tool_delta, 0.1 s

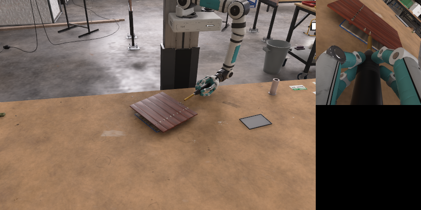R 264 802 1348, -77 20 -61, -54 30 78, 27, tips 0 -21 146, 20 -6 146, 12 18 146, -13 18 147, -20 -6 146. Base. Camera 864, 0 56 83, 100 0 0

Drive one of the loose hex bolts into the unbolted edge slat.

R501500500500500500485t500522487i468512476m479472475r521471474l531513477 B500500500
